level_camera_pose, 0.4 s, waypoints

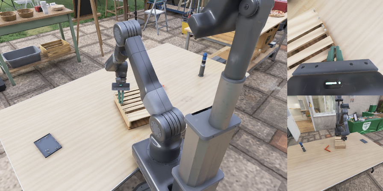R -147 785 964, -3 88 -47, -100 -3 0, 6. Base. Camera 1645, 0 61 79, 100 0 0
R463696491497588453400497500006 B500500500

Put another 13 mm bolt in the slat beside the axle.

R463697491497588453400497500000
